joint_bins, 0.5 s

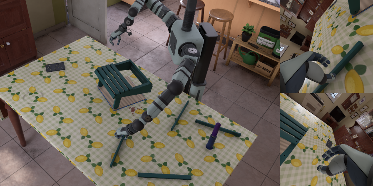R joints 122 47 68 119 69 15 -21, 504 -199 278, -1 0 -100, 100 0 -1, 24, tips 13 21 105, 19 58 105, 5 58 105, -8 33 55. L joints 91 60 35 57 -2 -31 -85, 530 505 55, 0 0 -100, -90 43 0, 30, tips 13 -18 104, 20 -61 105, 5 -60 105, -8 -34 56. Torso joints 764. Base. Camera 686 1559 1449, -16 -71 -69, -98 16 7

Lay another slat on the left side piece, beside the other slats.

128 128 128 128 128 128 128 77 128 128 128 128 128 128 128 128 128 128 128 128 99 118 139 107 113 126 136 95 128 128 128 128 128 128 128 128 128 128 128 128 128 128 128 128
